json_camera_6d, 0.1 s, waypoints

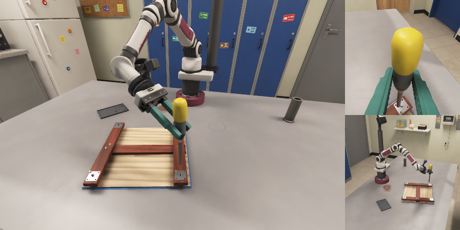R 22 36 400, 67 70 -23, -65 41 -64, 29. Camera 434, -2 -85 -52
{"arm": {"position": [0.022, 0.036, 0.400], "rotation": [0.354, -0.577, -0.736, -0.650, 0.415, -0.637], "gripper": 0.029}}

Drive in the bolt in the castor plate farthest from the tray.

{"arm": {"position": [0.015, 0.046, 0.401], "rotation": [0.351, -0.574, -0.740, -0.660, 0.409, -0.630], "gripper": 0.000}}
